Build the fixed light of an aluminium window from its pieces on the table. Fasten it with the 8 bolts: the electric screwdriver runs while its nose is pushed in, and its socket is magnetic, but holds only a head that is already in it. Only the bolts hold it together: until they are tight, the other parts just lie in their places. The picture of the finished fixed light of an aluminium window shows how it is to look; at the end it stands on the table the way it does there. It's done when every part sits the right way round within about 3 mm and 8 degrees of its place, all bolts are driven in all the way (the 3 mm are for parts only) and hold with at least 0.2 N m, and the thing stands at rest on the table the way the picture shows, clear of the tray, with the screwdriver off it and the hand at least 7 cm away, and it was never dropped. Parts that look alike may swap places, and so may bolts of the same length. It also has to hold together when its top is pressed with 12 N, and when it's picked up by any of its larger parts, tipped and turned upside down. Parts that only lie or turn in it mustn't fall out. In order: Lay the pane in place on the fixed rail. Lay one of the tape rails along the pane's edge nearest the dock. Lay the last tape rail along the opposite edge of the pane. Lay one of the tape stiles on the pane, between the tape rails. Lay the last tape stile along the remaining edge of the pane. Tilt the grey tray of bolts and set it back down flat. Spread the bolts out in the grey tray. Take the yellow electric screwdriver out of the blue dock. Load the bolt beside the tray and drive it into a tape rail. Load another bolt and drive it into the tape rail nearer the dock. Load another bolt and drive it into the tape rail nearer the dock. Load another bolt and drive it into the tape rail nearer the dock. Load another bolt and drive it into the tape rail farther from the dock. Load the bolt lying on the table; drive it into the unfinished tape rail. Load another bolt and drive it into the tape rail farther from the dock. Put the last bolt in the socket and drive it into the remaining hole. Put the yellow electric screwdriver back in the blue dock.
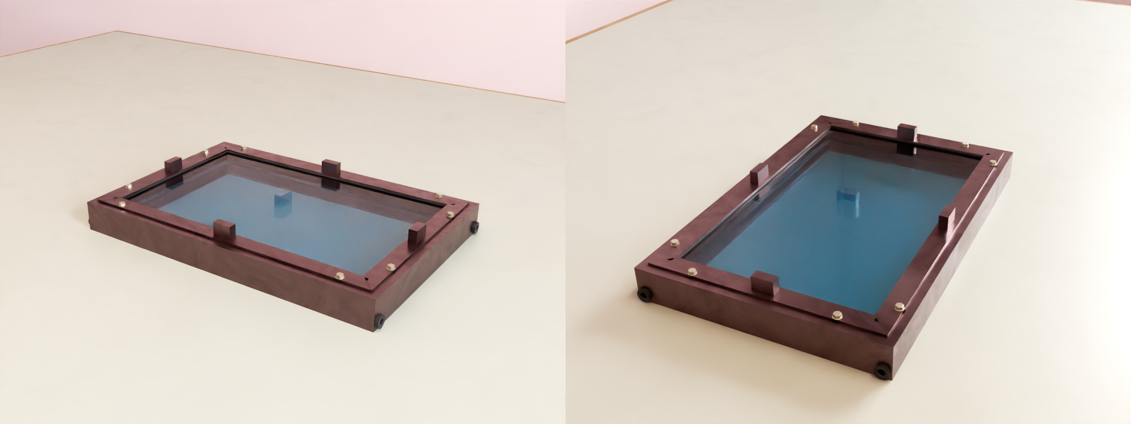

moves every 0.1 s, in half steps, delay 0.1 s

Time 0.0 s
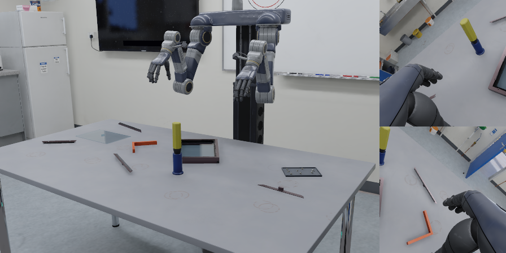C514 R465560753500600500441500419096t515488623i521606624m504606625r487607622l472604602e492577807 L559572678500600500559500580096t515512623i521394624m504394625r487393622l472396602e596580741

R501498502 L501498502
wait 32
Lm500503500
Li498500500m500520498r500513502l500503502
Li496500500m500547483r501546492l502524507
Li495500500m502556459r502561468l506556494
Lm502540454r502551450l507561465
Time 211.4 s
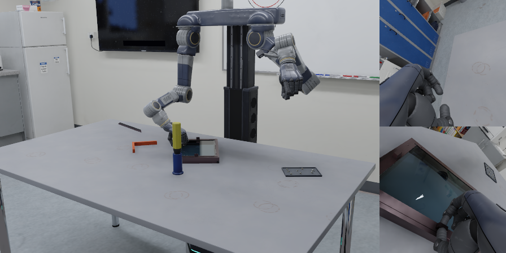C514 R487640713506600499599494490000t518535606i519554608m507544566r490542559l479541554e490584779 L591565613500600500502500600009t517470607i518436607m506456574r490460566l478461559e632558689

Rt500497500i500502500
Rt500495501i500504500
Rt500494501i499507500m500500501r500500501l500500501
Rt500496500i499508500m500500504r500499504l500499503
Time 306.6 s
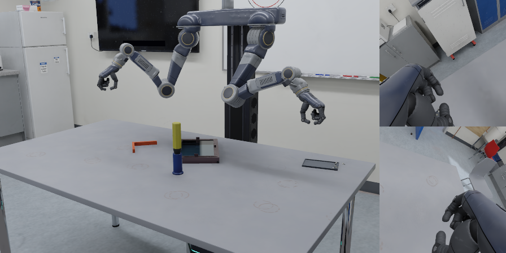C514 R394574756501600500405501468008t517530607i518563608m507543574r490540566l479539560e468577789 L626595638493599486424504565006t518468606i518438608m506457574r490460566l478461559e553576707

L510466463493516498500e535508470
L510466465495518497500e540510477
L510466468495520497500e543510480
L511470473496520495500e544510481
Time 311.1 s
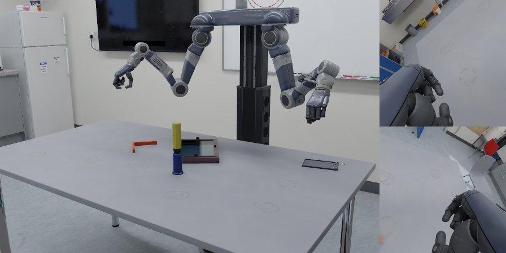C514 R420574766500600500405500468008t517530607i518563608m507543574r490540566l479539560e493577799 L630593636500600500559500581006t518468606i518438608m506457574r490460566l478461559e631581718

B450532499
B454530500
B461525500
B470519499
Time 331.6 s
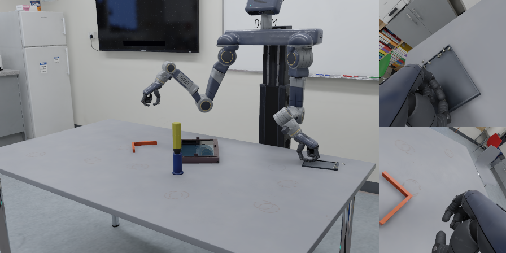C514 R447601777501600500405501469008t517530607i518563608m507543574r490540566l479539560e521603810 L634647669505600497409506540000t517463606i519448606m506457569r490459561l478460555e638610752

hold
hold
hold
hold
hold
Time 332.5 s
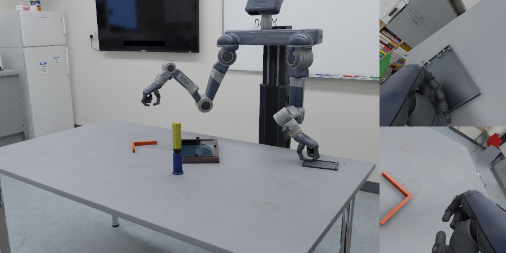C514 R447601777501600500405501469008t517530607i518563608m507543574r490540566l479539560e521603810 L634647669505600497409506540000t517463606i519448606m506457569r490459561l478460555e638610752

hold
hold
hold
hold
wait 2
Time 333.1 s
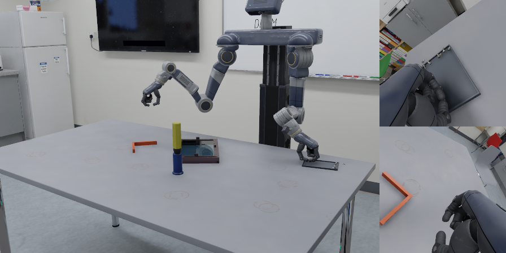C514 R447601777501600500405501469008t517530607i518563608m507543574r490540566l479539560e521603810 L634647669505600497409506540000t517463606i519448606m506457569r490459561l478460555e638610752

Li500501500
Lt500499500
Lt500501500i500499500
Lt500503500i500497500
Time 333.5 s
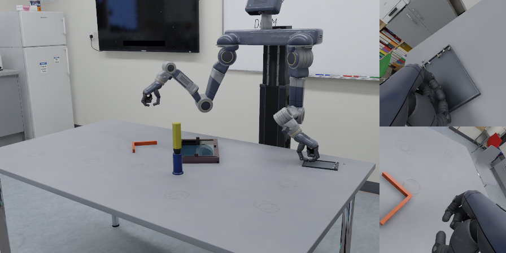C514 R447601777501600500405501469008t517530607i518563608m507543574r490540566l479539560e521603810 L634647669505600497409506540000t517463606i519448606m506457569r490459561l478460555e638610752

Lt500505500i499496500
Lt500506502i499495500
Lt500506502
Lt500506502
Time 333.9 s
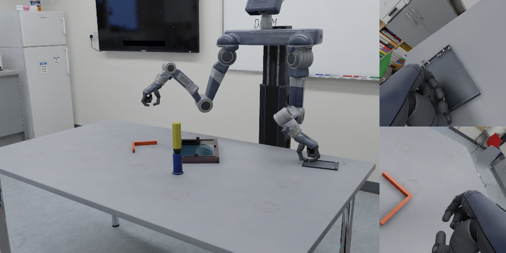C514 R447600777501600500405501469008t517530607i518563608m507543574r490540566l479539560e521603810 L634647669505600497409506540000t517464604i519444606m506457569r490459561l478460555e638610752

Lt500506502
Lt500506502
hold
Lt500505503
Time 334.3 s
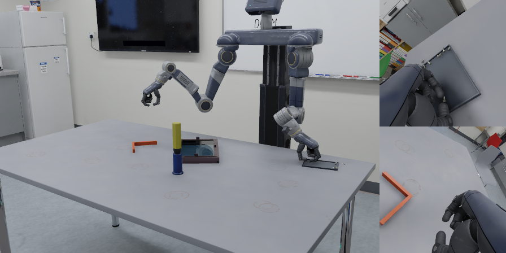C514 R447600777501600500405501469008t517530607i518563608m507543574r490540566l479539560e521603810 L634647669505600497409506540004t517468604i519442606m506457569r490459561l478460555e638610752

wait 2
Lt500505503
L498502501
L500494500
L504484499t500504503
L523474491t500502502
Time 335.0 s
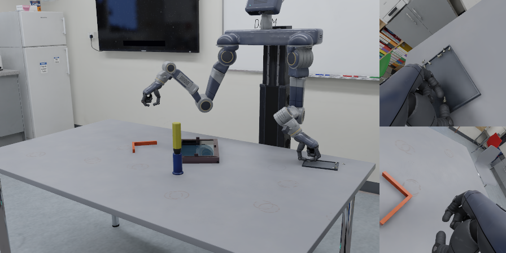C514 R447601777501600500405501469008t517530607i518563608m507543574r490540566l479539560e521603810 L634647669505600498409506540007t517471606i519442606m506457569r490459561l478460555e639610752

L544470481t500496499i499498501m500500502r500500502l500500502
L565476471t500495498i499497501r500501503l500501503
L581486465t500495498m500500502r500502503
L582494464m500500502r500501503l501501503
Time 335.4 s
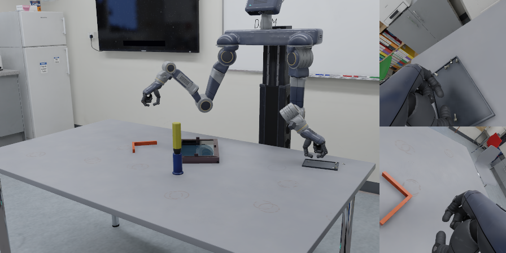C514 R447600777501600500405501469008t517530607i518563608m507543574r490540566l479539560e521603810 L644641664505600498409506541006t517469607i518440607m506457570r490459563l478460557e639611749

L573500469i500499501m500500502
L556502479m500500502
L537500487m500500502r500500501
L519500494m500500502
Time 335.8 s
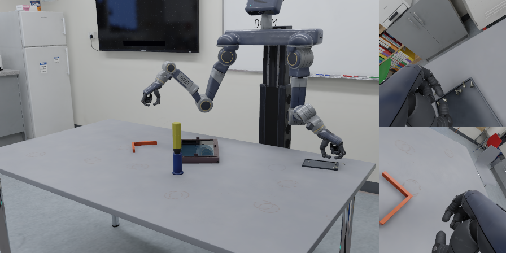C514 R447600777501600500405501469008t517530607i518563608m507543574r490540566l479539560e521603810 L657641658505600498409506541004t517467606i518439608m506457572r490460565l479461559e640611746

hold
hold
hold
hold
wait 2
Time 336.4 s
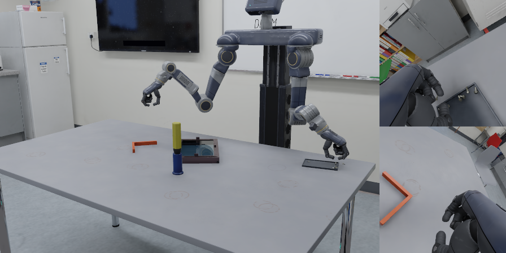C514 R447600777501600500405501469008t517530607i518563608m507543574r490540566l479539560e521603810 L660641657505600498409506541004t517467606i518439608m506457574r490460566l479461560e640611746

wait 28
L499500498
L495506491
L491514484
L492520481
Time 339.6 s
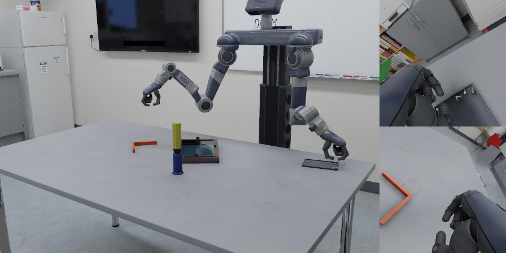C514 R447600777501600500405501469008t517530607i518563608m507543574r490540566l479539560e521603810 L658642655505600498409506541004t517467606i518439608m506457574r490460566l479461560e641611744

L493520482
L495518491
L500514500
hold
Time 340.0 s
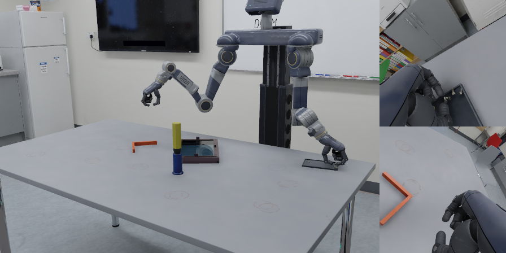C514 R447600777501600500405501469008t517530607i518563608m507543574r490540566l479539560e521603810 L657646653506600498409506541004t517467606i518439608m506457574r490460566l479461560e642611742

L501500502
hold
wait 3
L501502502
L503504500
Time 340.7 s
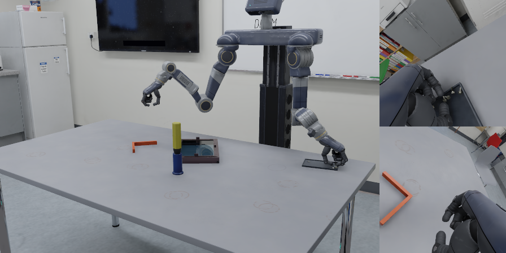C514 R447600777501600500405501469008t517530607i518563608m507543574r490540566l479539560e521603810 L657647653506600498409506541004t517467606i518439608m506457574r490460566l479461560e642611742

L503504500
L503504500
L501506502
L501506502500500500500
Li499499501
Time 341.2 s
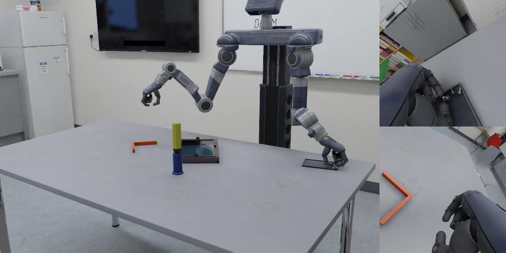C514 R447600777501600500405501469008t517530607i518563608m507543574r490540566l479539560e521603810 L657647653506600497409506541004t517467606i518439607m506457574r490460566l479461560e642611742

hold
hold
Li499499502
hold
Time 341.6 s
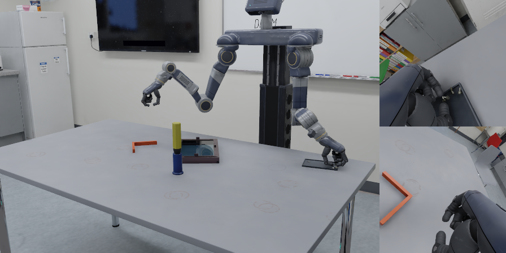C514 R447601777501600500405501469008t517530607i518563608m507543574r490540566l479539560e521603810 L657647653506600497409507541004t517467606i518440607m506457574r490460566l479461560e642611742

hold
Lt500497501i500502502
Lt500495500i500504501
hold
Li500505500
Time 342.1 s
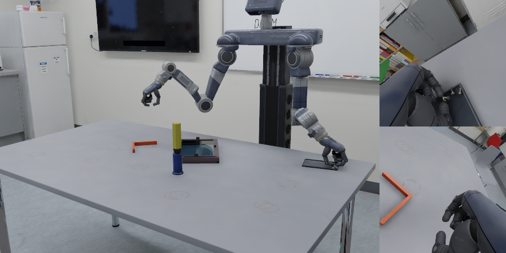C514 R447601777501600500405501469008t517530607i518563608m507543574r490540566l479539560e521603810 L658647653506600497409507540000t517464606i518442608m506457574r490460566l479461560e642611742

Li500504501
Lt500499500i500504501
Lt500499500i500504500
Lt500497500
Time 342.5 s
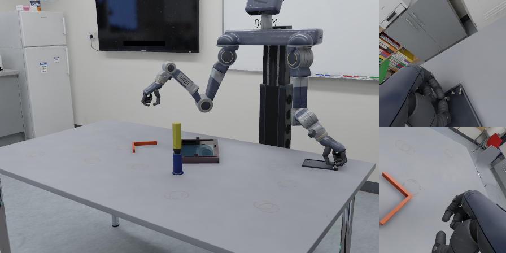C514 R447601777501600500405501469008t517530607i518563608m507543574r490540566l479539560e521603810 L658647653506600497409507540000t517462606i519445607m506457574r490460566l479461560e642611742

Lt500500499i500501500
Lt501498498m500499498r500499498l500500498
Li500501500m500500497r500500497
Lm500500497l500500497
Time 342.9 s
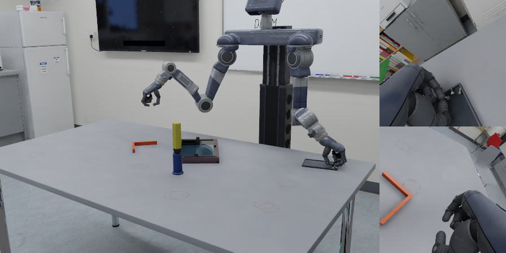C514 R447601777501600500405501469008t517530607i518563608m507543574r490540566l479539560e521603810 L657647653506600497409507541000t517462606i519447607m506457573r490460565l479461559e642611742

Lm500500497r500500497
Ll500499498
Lm500500498r500499498
Ll500499499
Lm500500499
hold
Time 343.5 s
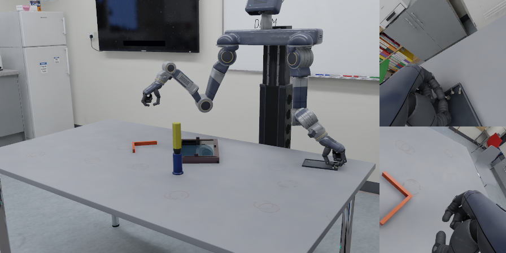C514 R447601777501600500405501469008t517530607i518563608m507543574r490540566l479539560e521603810 L657647653506600497409507541000t518462606i519447607m506456569r490459561l479460555e642611742

hold
L498504504
L494504505
L485504507
L481504511
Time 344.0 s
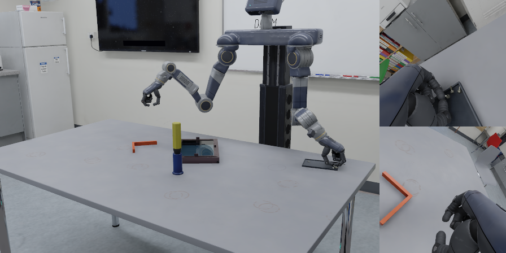C514 R447600777501600500405501469008t517530607i518563608m507543574r490540566l479539560e521603810 L656647653506600497409506541000t518462606i519447607m506456568r490459561l479460555e642611743

L478504511
L473504512
L469504513
L468504514
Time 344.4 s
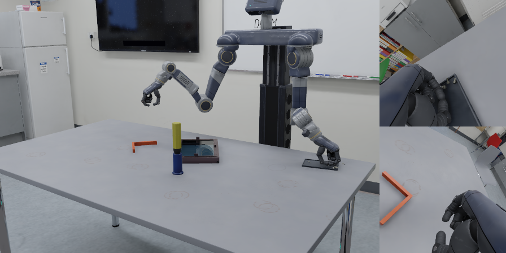C514 R447600777501600500405501469008t517530607i518563608m507543574r490540566l479539560e521603810 L650647656506600497409506541000t518462606i519447607m506456568r490459561l479460555e641611744

L466504513
L465504514
L463504515
L463504515
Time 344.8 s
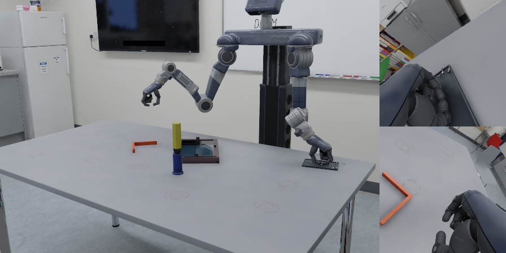C514 R447600777501600500405501469008t517530607i518563608m507543574r490540566l479539560e521603810 L644647658506600497409507541000t518462606i519447607m506456568r490459561l479460555e641611744

L465504511
L468504512
L473506512
hold
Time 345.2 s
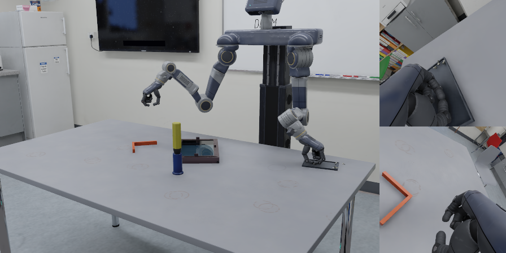C514 R447601777501600500405501469008t517530607i518563608m507543574r490540566l479539560e521603810 L636647661506600497409507540000t518462606i519447607m506456568r490459561l479460555e642611743

hold
L500504503
hold
hold
Lt500498500
